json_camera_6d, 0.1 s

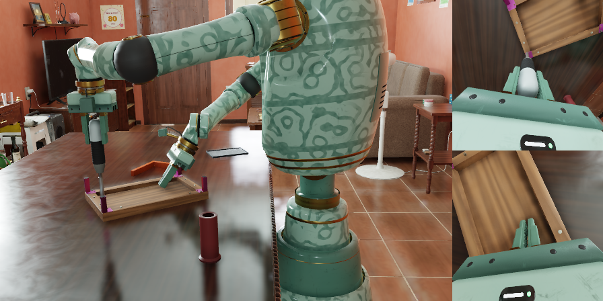R -194 100 1430, -53 85 3, -31 -23 92, 4. L -332 -30 1186, 3 96 28, 100 -1 -8, 32. Base. Camera 483, -3 -97 -26
{"right": {"position": [-0.194, 0.100, 1.430], "rotation": [-0.789, -0.483, -0.379, -0.305, -0.227, 0.925], "gripper": 0.004}, "left": {"position": [-0.332, -0.030, 1.186], "rotation": [0.072, -0.280, 0.957, 0.997, -0.009, -0.078], "gripper": 0.032}, "base": [0.000, 0.000, 0.000]}

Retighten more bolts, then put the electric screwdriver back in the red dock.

{"right": {"position": [-0.193, 0.103, 1.431], "rotation": [-0.792, -0.479, -0.379, -0.306, -0.227, 0.925], "gripper": 0.007}, "left": {"position": [-0.332, -0.030, 1.186], "rotation": [0.072, -0.280, 0.957, 0.997, -0.009, -0.078], "gripper": 0.023}, "base": [0.000, 0.000, 0.000]}
